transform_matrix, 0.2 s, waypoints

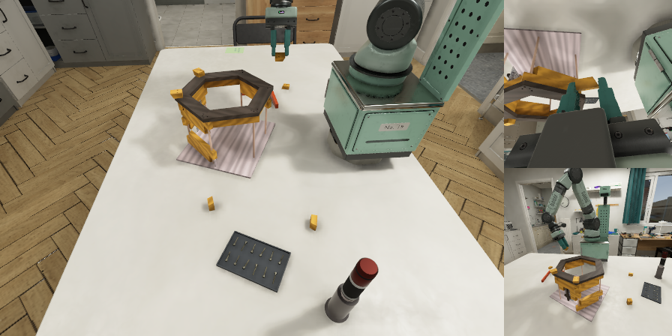R 249 -200 241, 3 46 -89, -99 10 2, 31. Camera 395 648 584, -4 -70 -72, -100 7 -1
matrix: -0.098 -0.995 0.026 0.249 -0.882 0.098 0.461 -0.200 -0.461 0.022 -0.887 0.241; gripper: 0.031

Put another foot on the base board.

matrix: -0.026 -1.000 -0.007 0.270 -0.809 0.017 0.587 -0.152 -0.587 0.021 -0.809 0.250; gripper: 0.021
